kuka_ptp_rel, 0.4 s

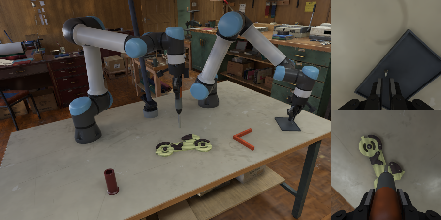R joints 38 6 93 99 91 -15, 396 10 1045, 1 0 -100, -80 60 -1, 35. L joints -37 23 108 124 94 148, 550 647 804, -16 -2 -99, 9 -100 0, 10. Camera 1285 -443 1445, -83 35 -44, 42 90 -7

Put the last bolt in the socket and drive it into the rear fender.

R: GRIP(1.1)
L: PTP_REL {A1 0.10, A2 1.00, A3 0.38, A4 1.38, A5 -0.01, A6 0.10}
